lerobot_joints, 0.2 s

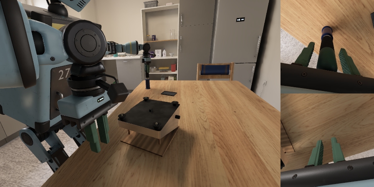R joints 118 67 -99 125 -89 86 -113, 395 -306 216, 0 0 -100, -18 -98 0, 20. L joints 136 106 -114 80 84 -89 5, 263 734 172, 0 0 -100, 50 -87 0, 58. Torso joints 452. Base. Camera 566 -530 419, -27 90 -34, 96 27 -7
{"right_j1.pos": 117.9, "right_j2.pos": 67.4, "right_j3.pos": -98.8, "right_j4.pos": 124.5, "right_j5.pos": -89.1, "right_j6.pos": 86.3, "right_j7.pos": -112.8, "right_grip.pos": 18, "left_j1.pos": 135.9, "left_j2.pos": 105.7, "left_j3.pos": -114.3, "left_j4.pos": 79.8, "left_j5.pos": 83.6, "left_j6.pos": -88.8, "left_j7.pos": 5.4, "left_grip.pos": 53, "t1.pos": 452.3, "forward.pos": 0.0, "left.pos": 0.0, "turn_left.pos": 0.0}

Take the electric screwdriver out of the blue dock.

{"right_j1.pos": 117.8, "right_j2.pos": 67.4, "right_j3.pos": -98.8, "right_j4.pos": 124.6, "right_j5.pos": -89.1, "right_j6.pos": 86.4, "right_j7.pos": -112.8, "right_grip.pos": 18, "left_j1.pos": 135.9, "left_j2.pos": 105.8, "left_j3.pos": -114.3, "left_j4.pos": 79.9, "left_j5.pos": 83.6, "left_j6.pos": -88.7, "left_j7.pos": 5.4, "left_grip.pos": 53, "t1.pos": 452.3, "forward.pos": 0.0, "left.pos": 0.2, "turn_left.pos": 0.0}
